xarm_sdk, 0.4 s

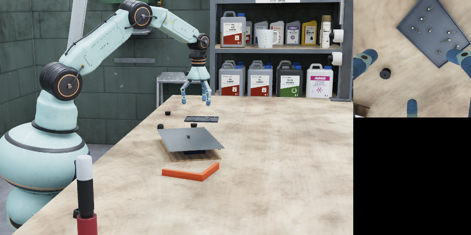R 387 457 860, 0 -1 -100, 96 28 0, 109, tips 0 -63 147, 54 31 147, -54 31 147. Base. Camera 687 -1643 1244, -18 96 -21, 98 18 -1
arm.set_servo_cartesian([386.7, 457.2, 860.3, 179.9, 0.8, 106.4])
arm.set_gripper_position(654)
arm.move_thumb(0.0, -63.0, 146.8)
arm.move_index(54.2, 31.3, 146.6)
arm.move_middle(-54.1, 31.3, 147.1)
base.move(0.0, 0.0, 0.0)

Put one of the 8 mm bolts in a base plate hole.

arm.set_servo_cartesian([379.9, 523.2, 857.8, 179.4, 0.8, 105.6])
arm.set_gripper_position(658)
arm.move_thumb(0.0, -62.4, 146.7)
arm.move_index(54.8, 31.9, 146.9)
arm.move_middle(-54.3, 31.6, 147.0)
base.move(0.0, -0.1, 0.0)
